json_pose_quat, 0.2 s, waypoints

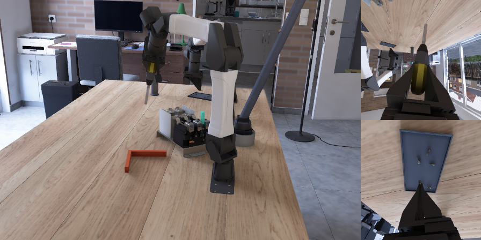R 215 -616 803, 7 -3 -100, 7 100 -3, 1. L 352 -4 1019, 27 -74 -61, 96 24 14, 30. Camera 65 1336 1302, 12 -94 -33, -99 -14 3
{"right": {"position": [0.215, -0.616, 0.803], "rotation": [0.034, 0.036, 0.999, -0.014], "gripper": 0.001}, "left": {"position": [0.352, -0.004, 1.019], "rotation": [0.383, 0.577, 0.688, -0.219], "gripper": 0.030}}

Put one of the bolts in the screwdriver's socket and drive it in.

{"right": {"position": [0.252, -0.602, 0.805], "rotation": [0.077, 0.024, 0.997, -0.008], "gripper": 0.000}, "left": {"position": [0.333, -0.026, 1.042], "rotation": [0.378, 0.528, 0.729, -0.217], "gripper": 0.020}}
